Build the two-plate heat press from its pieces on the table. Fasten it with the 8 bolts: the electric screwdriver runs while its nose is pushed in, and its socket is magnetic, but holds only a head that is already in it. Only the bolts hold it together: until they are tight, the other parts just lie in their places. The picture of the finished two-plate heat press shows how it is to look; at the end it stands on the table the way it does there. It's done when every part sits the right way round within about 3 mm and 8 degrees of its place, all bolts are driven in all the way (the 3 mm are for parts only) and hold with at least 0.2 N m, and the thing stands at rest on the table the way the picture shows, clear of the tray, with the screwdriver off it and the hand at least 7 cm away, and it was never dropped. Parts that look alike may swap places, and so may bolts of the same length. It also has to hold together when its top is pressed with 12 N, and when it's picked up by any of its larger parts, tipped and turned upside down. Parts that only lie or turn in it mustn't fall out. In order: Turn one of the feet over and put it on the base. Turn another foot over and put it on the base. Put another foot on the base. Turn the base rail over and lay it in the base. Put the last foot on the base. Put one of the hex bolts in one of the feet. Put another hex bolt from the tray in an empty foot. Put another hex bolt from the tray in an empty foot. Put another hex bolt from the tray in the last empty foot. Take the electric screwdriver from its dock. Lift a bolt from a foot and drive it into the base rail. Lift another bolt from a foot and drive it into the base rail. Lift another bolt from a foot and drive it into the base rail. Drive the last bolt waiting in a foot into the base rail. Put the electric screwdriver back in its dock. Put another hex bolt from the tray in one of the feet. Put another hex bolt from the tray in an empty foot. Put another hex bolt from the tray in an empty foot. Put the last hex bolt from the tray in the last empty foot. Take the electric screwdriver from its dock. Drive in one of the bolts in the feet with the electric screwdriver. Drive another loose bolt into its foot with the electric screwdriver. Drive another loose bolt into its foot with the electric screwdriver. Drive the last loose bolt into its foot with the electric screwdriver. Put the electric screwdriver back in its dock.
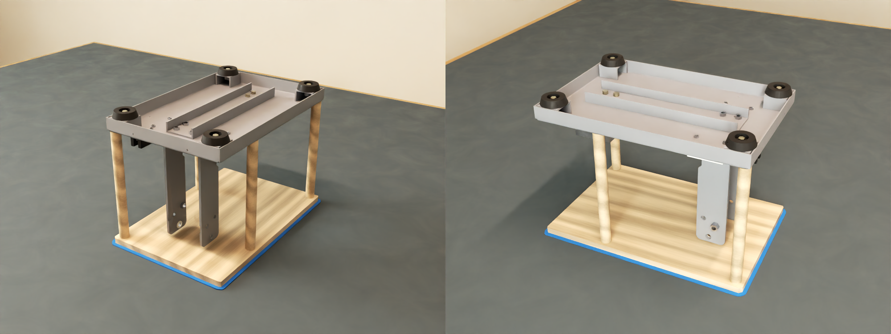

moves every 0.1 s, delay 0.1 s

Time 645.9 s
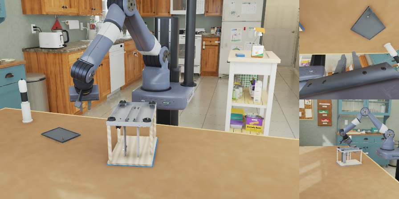C516 R429587528492581558401500487025e468482546

R482518491489530500500
R481520490489531501500
R479521489490531503500
R478521488490530504500
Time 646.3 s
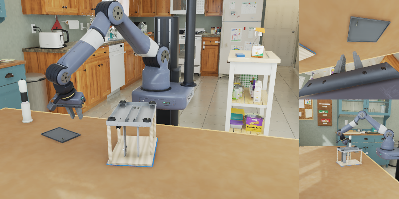C516 R419597523516590541407499538025e456490547

R477521488491529504505
R478520489492526505500
R482519491494521505500
R489515495496513503497
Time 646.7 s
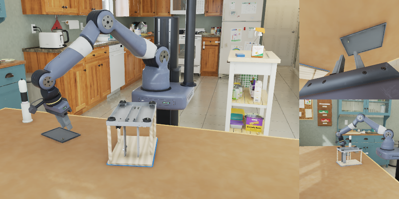C516 R411605518522594526425499566030e448498549

R494512498497507502500
R497506499
R499503500
R500500500500500500500
